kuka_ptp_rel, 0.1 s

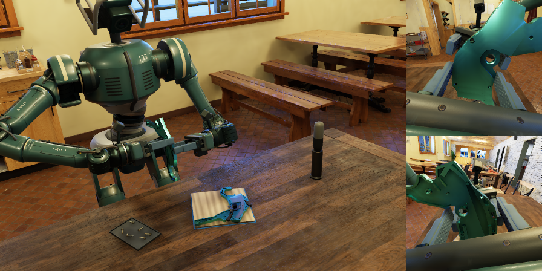R joints 67 50 -91 106 1 34 45, 412 -6 287, 0 100 0, 94 0 34, 73. L joints 16 19 -19 102 107 -68 -86, 421 10 258, 1 -100 2, -96 -1 -29, 68. Torso joints 433. Base. Camera 1382 -381 740, -81 43 -39, 49 87 -7

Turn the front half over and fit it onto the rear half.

R: PTP_REL {A1 0.59, A2 0.95, A3 -0.62, A4 0.05, A5 0.61, A6 0.90, A7 -0.38}
L: PTP_REL {A1 0.06, A2 0.03, A3 0.02, A4 0.06, A5 0.01, A6 0.01, A7 0.12}
L: GRIP(58.3)
